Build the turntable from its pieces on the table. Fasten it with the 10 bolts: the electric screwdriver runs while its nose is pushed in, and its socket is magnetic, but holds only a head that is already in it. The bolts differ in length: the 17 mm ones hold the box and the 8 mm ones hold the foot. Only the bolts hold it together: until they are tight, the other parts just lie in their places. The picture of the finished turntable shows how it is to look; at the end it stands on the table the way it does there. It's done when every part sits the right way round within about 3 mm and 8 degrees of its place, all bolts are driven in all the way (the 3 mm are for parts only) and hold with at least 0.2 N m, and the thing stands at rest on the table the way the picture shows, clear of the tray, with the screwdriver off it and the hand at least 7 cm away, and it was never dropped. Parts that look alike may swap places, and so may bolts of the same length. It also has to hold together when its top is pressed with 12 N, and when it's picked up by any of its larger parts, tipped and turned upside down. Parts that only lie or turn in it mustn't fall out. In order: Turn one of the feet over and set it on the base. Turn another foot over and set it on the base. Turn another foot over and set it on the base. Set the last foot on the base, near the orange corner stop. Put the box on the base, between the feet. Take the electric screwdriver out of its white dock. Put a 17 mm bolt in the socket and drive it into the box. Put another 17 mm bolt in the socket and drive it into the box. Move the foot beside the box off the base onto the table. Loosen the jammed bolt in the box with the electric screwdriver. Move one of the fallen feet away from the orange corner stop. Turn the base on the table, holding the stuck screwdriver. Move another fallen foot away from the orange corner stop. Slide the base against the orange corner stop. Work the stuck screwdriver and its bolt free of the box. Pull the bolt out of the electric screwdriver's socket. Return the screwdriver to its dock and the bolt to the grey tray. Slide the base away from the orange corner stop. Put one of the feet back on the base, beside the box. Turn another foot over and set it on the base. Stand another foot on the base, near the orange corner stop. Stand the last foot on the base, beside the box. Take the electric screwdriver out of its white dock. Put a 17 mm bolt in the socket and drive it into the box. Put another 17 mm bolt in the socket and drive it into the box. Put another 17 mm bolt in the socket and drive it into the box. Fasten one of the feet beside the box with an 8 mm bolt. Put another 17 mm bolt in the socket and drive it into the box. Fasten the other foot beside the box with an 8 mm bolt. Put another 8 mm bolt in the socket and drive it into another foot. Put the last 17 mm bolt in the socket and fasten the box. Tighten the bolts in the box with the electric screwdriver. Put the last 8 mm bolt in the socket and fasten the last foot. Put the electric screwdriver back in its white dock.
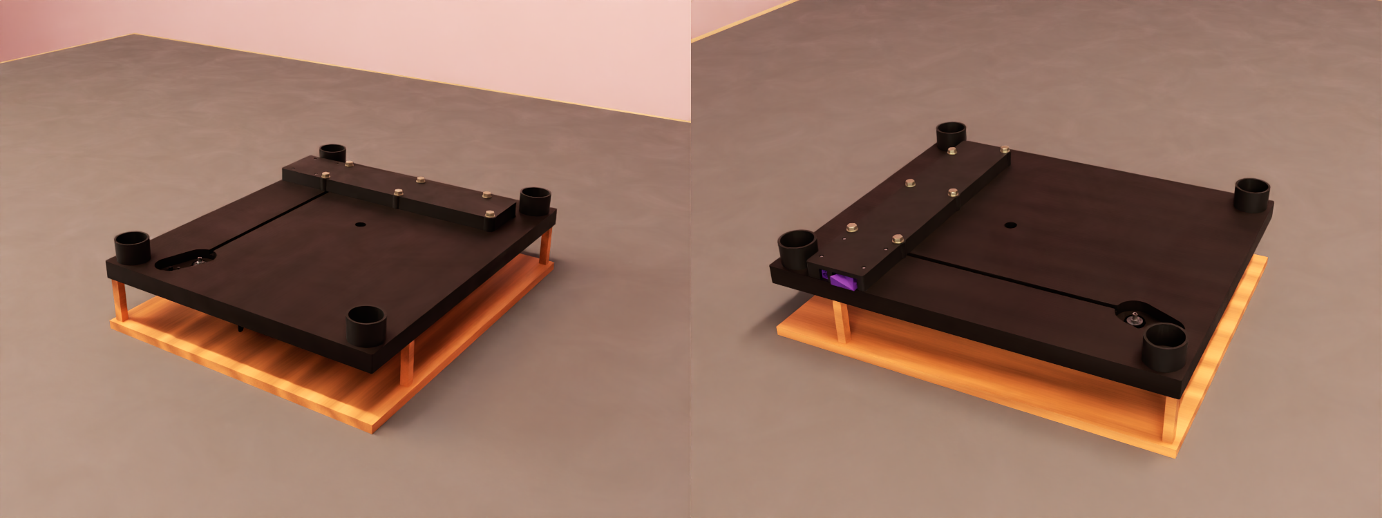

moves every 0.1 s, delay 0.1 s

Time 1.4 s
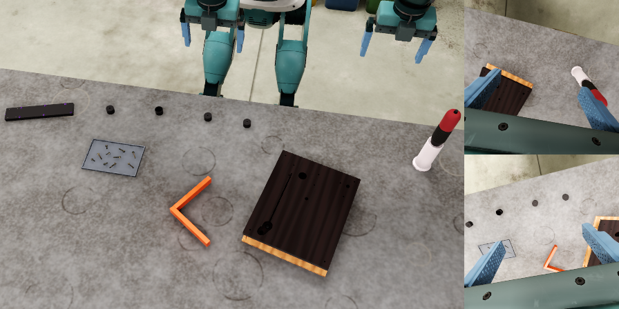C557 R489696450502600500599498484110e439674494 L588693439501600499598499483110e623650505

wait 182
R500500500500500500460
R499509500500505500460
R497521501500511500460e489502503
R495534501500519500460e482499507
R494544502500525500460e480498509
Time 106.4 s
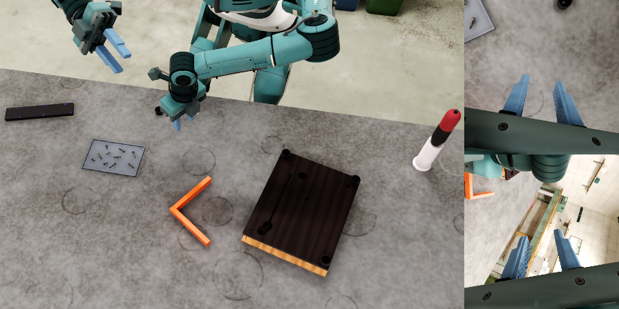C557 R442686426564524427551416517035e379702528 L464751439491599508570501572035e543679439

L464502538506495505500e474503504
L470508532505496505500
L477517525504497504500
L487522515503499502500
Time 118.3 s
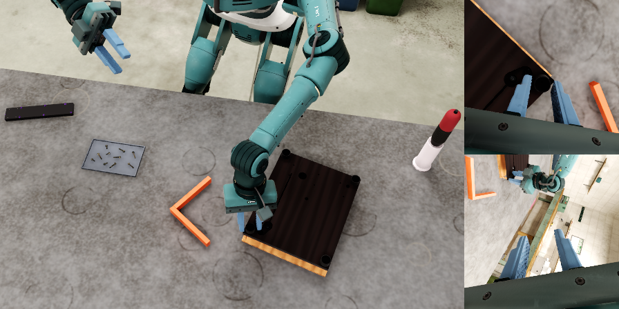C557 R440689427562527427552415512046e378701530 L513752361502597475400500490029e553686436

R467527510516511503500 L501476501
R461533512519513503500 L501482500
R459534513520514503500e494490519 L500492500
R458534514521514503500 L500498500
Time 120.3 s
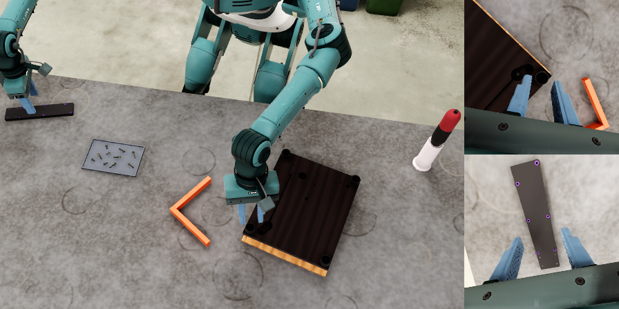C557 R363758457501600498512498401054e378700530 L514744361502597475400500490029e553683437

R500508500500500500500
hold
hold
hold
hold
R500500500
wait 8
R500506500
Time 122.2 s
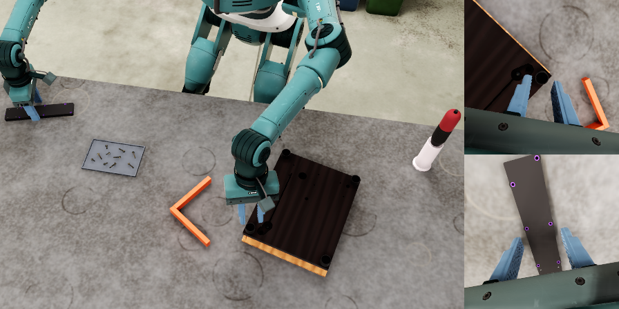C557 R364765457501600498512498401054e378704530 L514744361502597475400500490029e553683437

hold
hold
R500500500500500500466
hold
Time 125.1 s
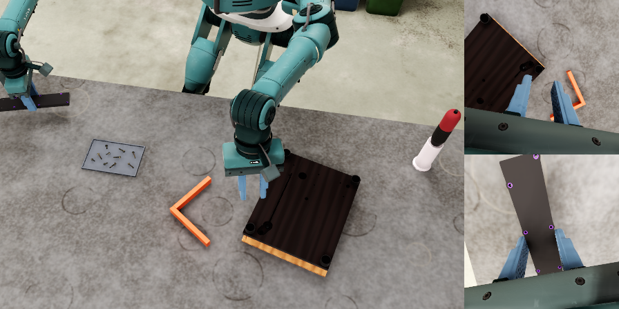C557 R364755457501600498512498401039e378700530 L513714360502597475400499491029e545674440

L501500500
hold
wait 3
B500501503
B499505515
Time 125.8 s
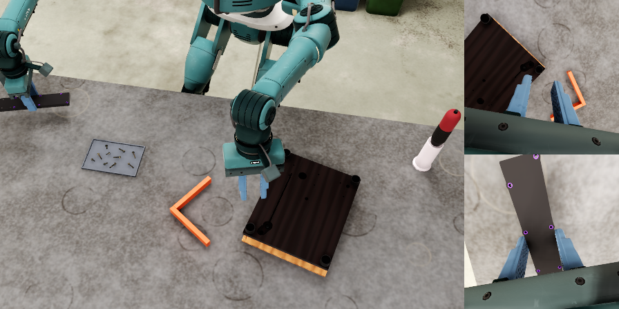C557 R364755457501600498512498401039e378700530 L514714360502597475400499490029e546674440

L500500500 B498511532
B498516548
B497520557
B497520559
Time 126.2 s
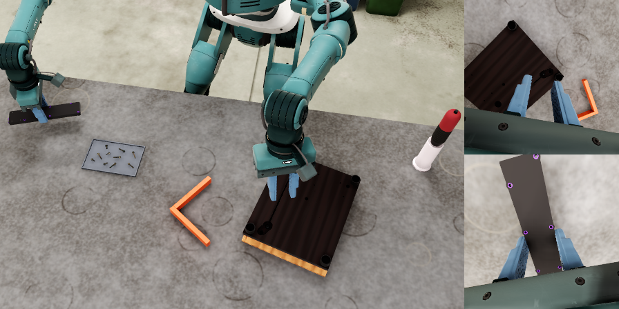C557 R380755441501600498523498403039e388700512 L539714361505597475402500479029e566674445

R500499500 B497518554
B498513541
B499508523
B500504511
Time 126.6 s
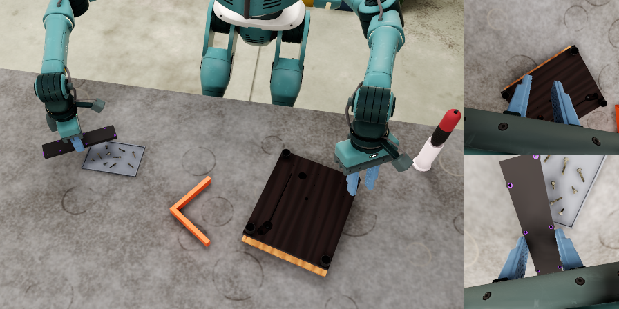C557 R404755421501600498537498407039e400700495 L574714366508597476406499465029e585674452

B500505516
B501510533
B502517549
B502520558
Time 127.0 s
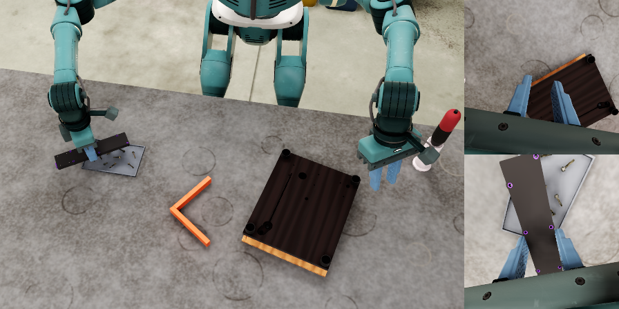C557 R416755413502600498544497410039e409700483 L589714370510597477409500459029e597674457

B502521559
B502518552
B502513539
B501506520
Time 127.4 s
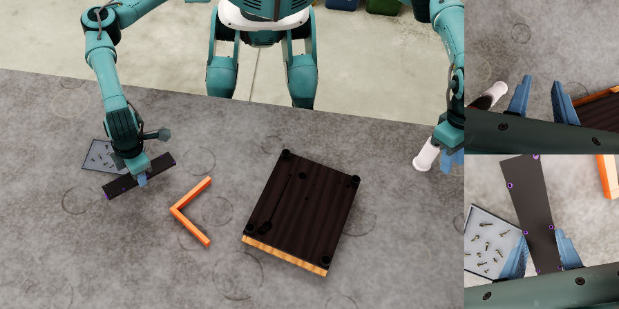C557 R449755395501600499558498419039e428700464 L627714382513597479417499444029e618674468

hold
hold
hold
hold
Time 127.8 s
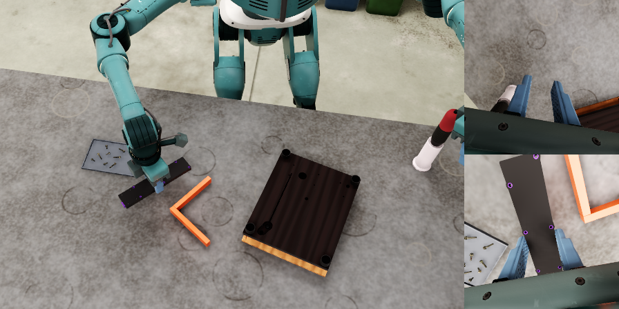C557 R452755393502600498560498420039e428700464 L630714384514597479418499442029e618674469

hold
hold
hold
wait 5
R506499500500502500500
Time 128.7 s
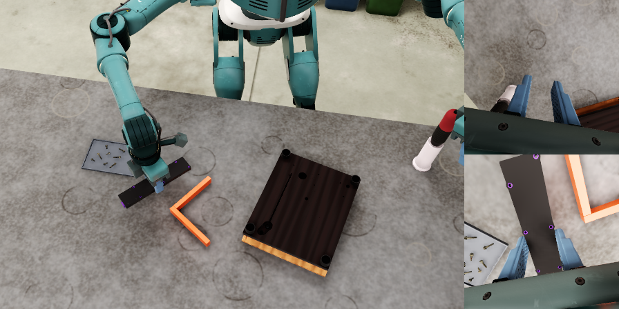C557 R452755393502600498560498420039e428700464 L630714384514597479418499442029e619674469

R517498501500505500500
R531496501500509500500
R542494502500513500500
R549493503500515500500
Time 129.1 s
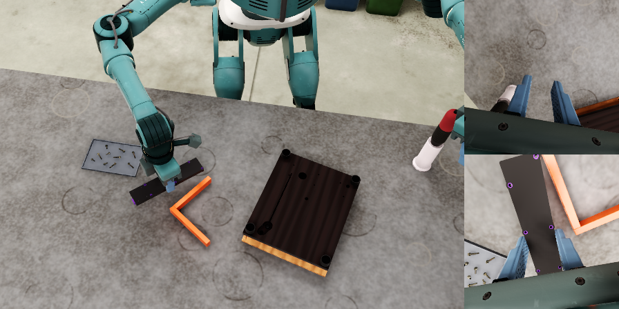C557 R465754394501600498549498413039e433699461 L630714384514597479418499442029e619674469

R551494503500516500500
R551494503500517500500
R550494502500516500500
R551493502500516499500
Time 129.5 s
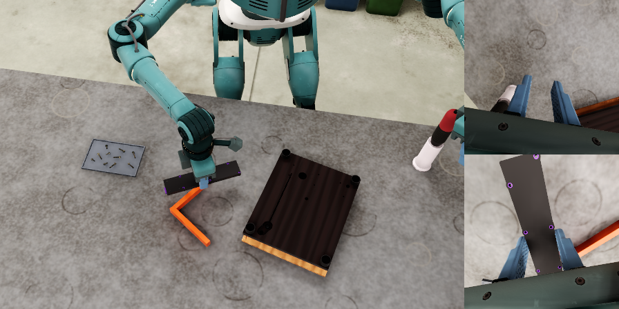C557 R487751395500600498526498403039e444698454 L630714384514597479418499442029e619674469

R551493502500517499500
R550493502500516500500
R549493502500516500500
R549493502499516500500
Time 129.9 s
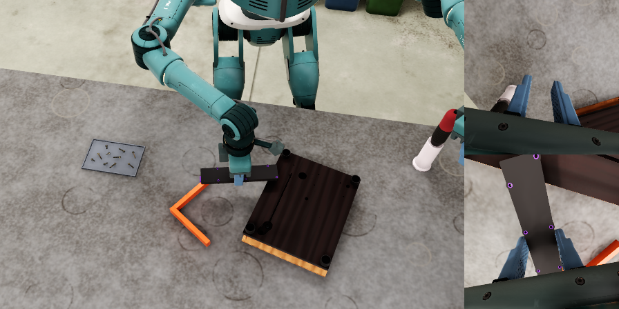C557 R510748396500600498501498400039e459697449 L630714384514597479418499442029e619674469

R550494502499516500500
R551494502500516500500
R549495502500516499500
R548496502499516499500
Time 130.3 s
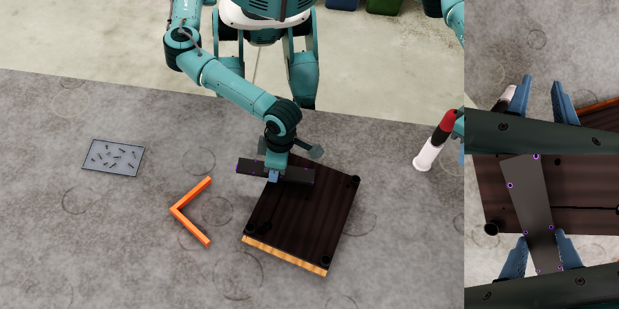C557 R532745397500600498476498403039e478695447 L630714384514597479418499442029e619674469

R546496503499515500500
R538502503500511500500
R525511502500507500500
R512517501499504500500
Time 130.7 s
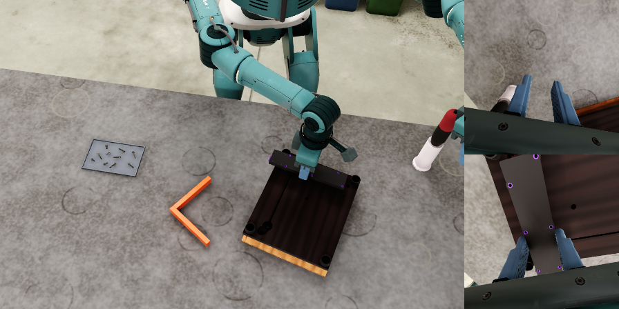C557 R549746398499600498460498408039e496696450 L630714384514597479418499442029e619674469

R504518500
R501514500
R500507500
hold
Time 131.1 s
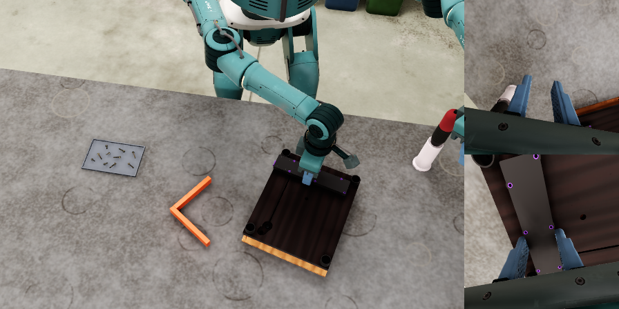C557 R550752398499600497459497409039e496699450 L630714384514597479418499442029e619674469

hold
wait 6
R500500500501500500500
R500503500
R501505500500500501500
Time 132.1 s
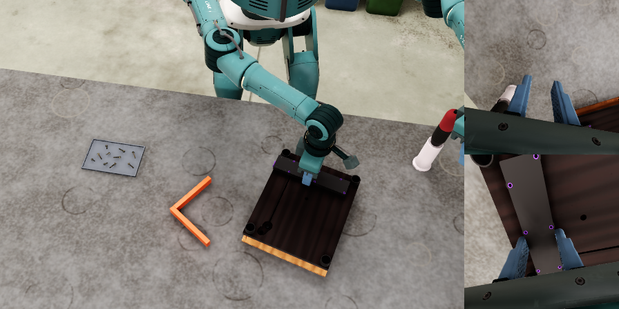C557 R550752398499600498459498409039e496699450 L630714384514597479418499442029e619674469

R501504499
hold
hold
hold
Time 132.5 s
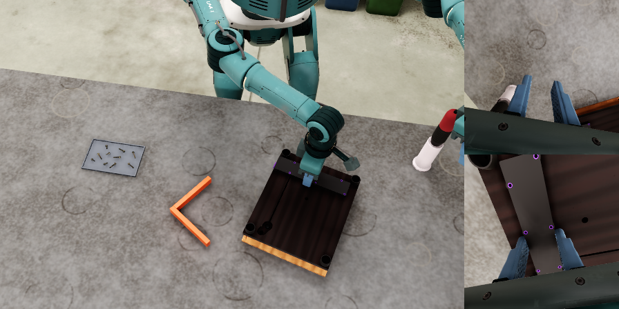C557 R550754398499600498459497409039e498700450 L630714384514597479418499442029e619674469

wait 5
R499501500501500501514
R499501500501500501509
hold
hold
